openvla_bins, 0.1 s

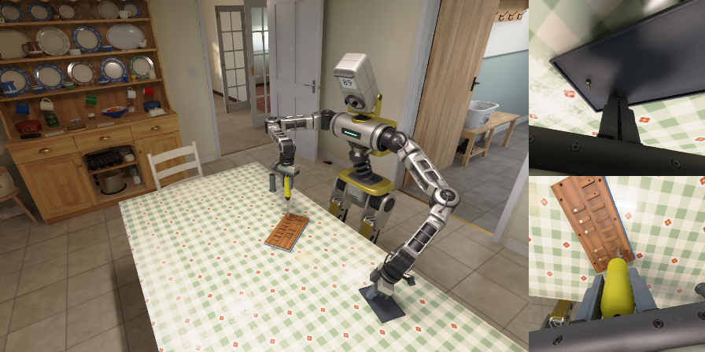R 112 48 1408, 4 88 47, -79 -25 55, 32. L 397 446 1076, -31 77 56, -33 47 -82, 2. Base. Camera 936, -5 -88 -47

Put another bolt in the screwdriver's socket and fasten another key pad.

128 128 128 128 128 128 0 128 128 128 128 128 128 0 128 128 128
